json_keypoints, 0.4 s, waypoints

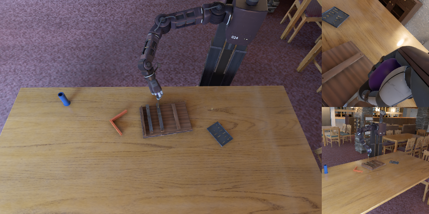R 467 -407 193, -12 14 -98, 78 62 -1, 21, tips 13 23 104, 19 54 105, 5 59 105, -8 36 47, -18 35 43. Base. Camera 1159 -260 1180, -52 -10 -85, -22 98 2
{"arm": {"points": [481.0, -423.5, 310.6, 450.8, -420.1, 192.7, 483.1, -394.5, 192.4], "thumb": [12.8, 22.7, 104.2], "index": [19.2, 54.5, 104.8], "middle": [4.7, 58.6, 104.7], "ring": [-8.2, 36.0, 47.0], "little": [-17.9, 34.8, 43.0]}, "base": [0.0, 0.0, 0.000]}

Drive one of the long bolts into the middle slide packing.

{"arm": {"points": [480.9, -423.4, 302.6, 456.6, -415.4, 184.6, 477.3, -399.1, 184.4], "thumb": [13.7, 36.6, 100.2], "index": [18.0, 47.4, 102.7], "middle": [5.0, 51.0, 102.3], "ring": [-8.2, 36.1, 46.8], "little": [-17.6, 34.8, 43.0]}, "base": [0.1, 0.4, 0.000]}
